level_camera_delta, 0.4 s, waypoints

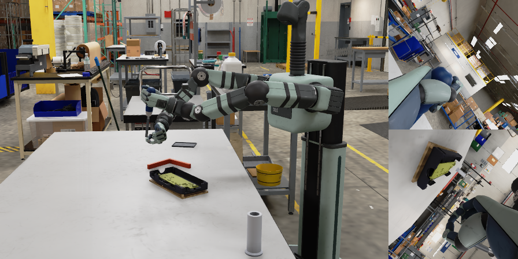R -187 452 1810, -70 24 -67, 69 0 -72, 0, tips 15 32 90, 16 42 92, 5 38 53, -9 36 47. L -205 237 1802, -72 -39 58, 61 5 79, 0, tips 30 -55 85, 17 -29 64, 4 -27 62, -7 -24 58. Base. Camera 589, 0 22 98, 100 1 0

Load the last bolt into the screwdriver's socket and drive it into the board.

R492496500500496500500t501510495i502490494m500500501r500500500 L500499500500500500500t498492494i501493478m500491483r498486486 B500500500
